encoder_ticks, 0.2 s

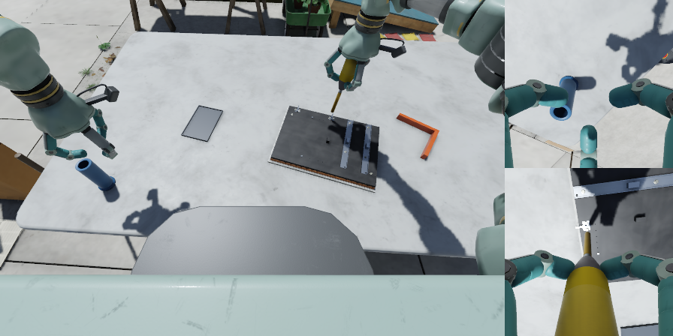R joints 97 29 -101 59 -113 104 51, 633 -262 927, -1 1 -100, -56 83 1, 28, tips 0 -23 131, 18 10 131, -19 10 132. L joints 86 70 -78 124 -128 120 -105, 386 345 940, 0 0 -100, -47 -88 0, 44, tips 0 30 132, 26 -15 133, -26 -15 133. Torso joints 322. Base. Head 0 59. Camera 95 1 1341, 52 0 -86, 0 -100 0
3148,2382,897,2715,759,3235,2633,28,0,-23,131,18,10,131,-19,10,132,3024,2841,1159,3453,591,3413,852,44,0,30,132,26,-15,133,-26,-15,133,322,0,0,2048,2049,2714

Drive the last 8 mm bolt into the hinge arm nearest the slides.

3144,2381,875,2718,779,3208,2380,13,-1,-2,117,-3,-2,114,8,-7,108,3024,2841,1159,3453,591,3413,852,44,0,30,132,26,-15,133,-25,-15,133,322,0,0,2048,2049,2714
